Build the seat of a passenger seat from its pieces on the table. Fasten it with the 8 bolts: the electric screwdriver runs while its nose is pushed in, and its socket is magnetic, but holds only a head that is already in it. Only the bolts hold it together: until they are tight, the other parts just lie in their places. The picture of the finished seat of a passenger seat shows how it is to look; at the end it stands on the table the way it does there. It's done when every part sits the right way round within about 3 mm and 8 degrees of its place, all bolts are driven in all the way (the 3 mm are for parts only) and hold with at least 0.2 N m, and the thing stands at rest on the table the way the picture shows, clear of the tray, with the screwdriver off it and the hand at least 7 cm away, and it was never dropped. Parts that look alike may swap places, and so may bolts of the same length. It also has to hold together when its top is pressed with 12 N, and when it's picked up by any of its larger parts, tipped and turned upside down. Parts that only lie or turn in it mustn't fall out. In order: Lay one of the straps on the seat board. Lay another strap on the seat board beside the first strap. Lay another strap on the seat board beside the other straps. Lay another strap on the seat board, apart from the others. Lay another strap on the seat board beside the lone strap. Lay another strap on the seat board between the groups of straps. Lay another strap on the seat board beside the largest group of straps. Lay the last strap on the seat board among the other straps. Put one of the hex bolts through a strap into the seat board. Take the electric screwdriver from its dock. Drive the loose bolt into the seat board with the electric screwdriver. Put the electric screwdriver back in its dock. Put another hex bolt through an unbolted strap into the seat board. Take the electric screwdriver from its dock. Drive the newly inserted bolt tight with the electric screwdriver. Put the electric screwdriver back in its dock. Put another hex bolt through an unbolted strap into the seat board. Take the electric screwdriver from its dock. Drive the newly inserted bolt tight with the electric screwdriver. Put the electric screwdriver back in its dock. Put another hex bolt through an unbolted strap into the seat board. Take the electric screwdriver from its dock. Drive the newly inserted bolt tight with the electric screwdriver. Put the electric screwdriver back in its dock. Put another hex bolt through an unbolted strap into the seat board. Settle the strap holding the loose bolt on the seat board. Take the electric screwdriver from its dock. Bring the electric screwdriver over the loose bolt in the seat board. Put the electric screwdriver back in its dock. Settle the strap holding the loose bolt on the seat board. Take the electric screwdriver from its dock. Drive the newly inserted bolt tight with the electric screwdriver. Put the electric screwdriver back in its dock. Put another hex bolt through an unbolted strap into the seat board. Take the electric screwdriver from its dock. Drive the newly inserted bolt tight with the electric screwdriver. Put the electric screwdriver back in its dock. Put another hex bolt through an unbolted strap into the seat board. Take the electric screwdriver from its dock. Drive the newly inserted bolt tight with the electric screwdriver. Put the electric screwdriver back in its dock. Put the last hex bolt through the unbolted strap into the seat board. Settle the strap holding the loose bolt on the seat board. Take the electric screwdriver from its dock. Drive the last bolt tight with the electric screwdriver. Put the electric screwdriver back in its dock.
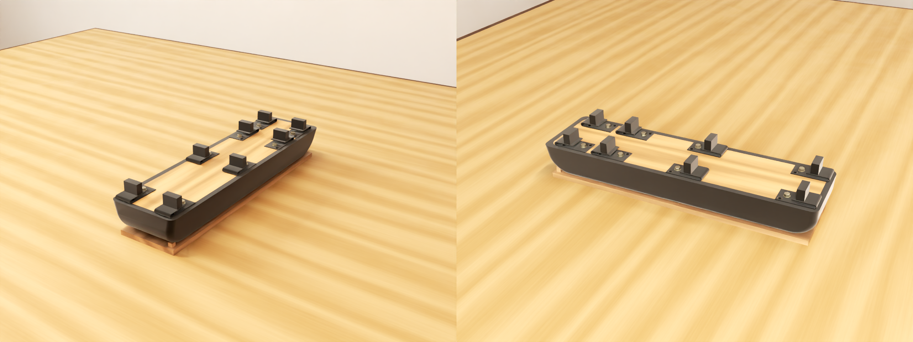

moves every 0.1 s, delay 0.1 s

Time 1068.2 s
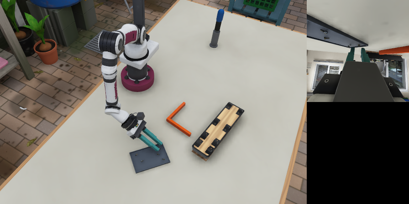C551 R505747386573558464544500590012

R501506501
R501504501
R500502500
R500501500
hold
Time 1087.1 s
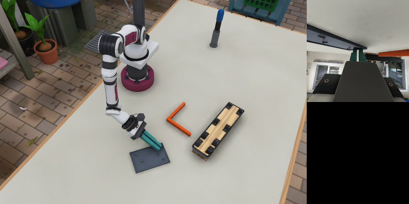C551 R505748387573558464544500590005

R511485507495492504500
R525482517487481510500
R532484521480473514500
R533488519476467515500
R532490517475463515500
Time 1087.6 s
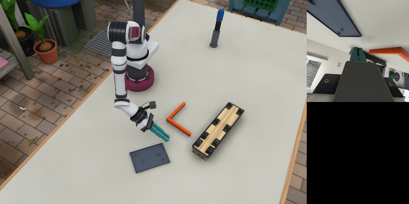C551 R518740395572564474506531595005

R530490517475462514500
R529491517475462513500
R528492517475461512500
R528492517475460510500
R528492516476460509500
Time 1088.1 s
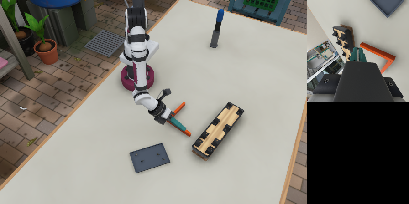C551 R533735404566574492438561549005

R526492516477459508500
R525493518477459506500
R525494517478458505500
R526496516479458504500
R527497515480458503500
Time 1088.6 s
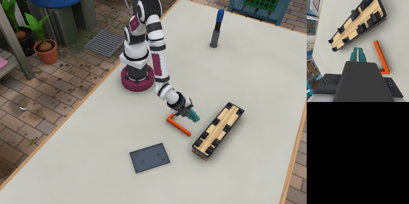C551 R549732413555583508427552456005

R527497515481457502500
R526497514481456502500
R525496514482457501500
R525496515484457499500
R526498516485456499500
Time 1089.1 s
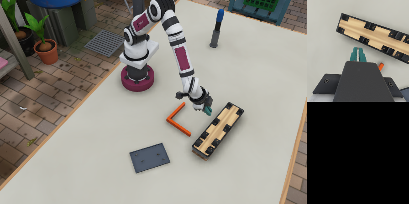C551 R564730421541589519490525404005

R527501517485455499500
R528502517486455498500
R531504517488456497500
R532506517490457497500
R527510514493467497500
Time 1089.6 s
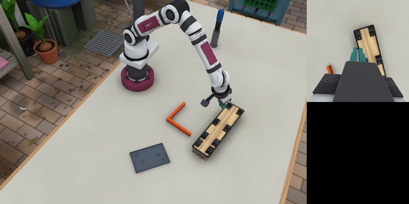C551 R580732430524594525567503426005

R519513510496481498500
R511512506498492498500
R505509503
R502505501
hold
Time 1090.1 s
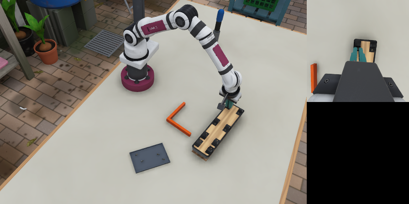C551 R585737432523594525575499434005

R500500500
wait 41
R499501500
R498502500
R499502500
R500502500
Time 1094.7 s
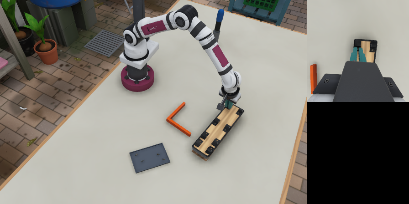C551 R584738432523594525575499434005

R500502500
R500502500
R499502499
R498503499
R498504499
